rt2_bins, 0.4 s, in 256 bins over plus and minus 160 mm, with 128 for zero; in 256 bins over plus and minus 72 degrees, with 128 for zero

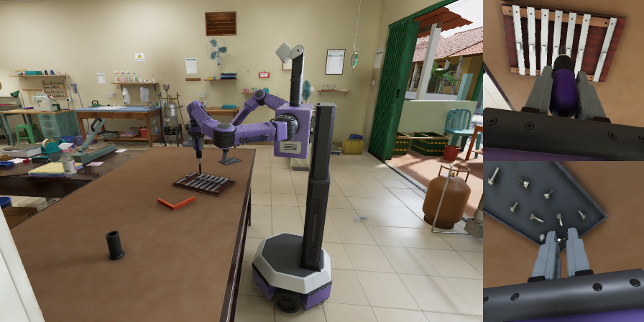R 557 -206 29, 16 6 -98, -35 94 0, 14. L 538 211 231, 0 0 -100, 97 -23 0, 31. Base. Camera -65 1325 581, 29 -90 -33, -95 -30 0

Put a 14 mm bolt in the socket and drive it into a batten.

0 125 126 127 128 128 121 227 128 128 128 128 128 128 255 128 128 128
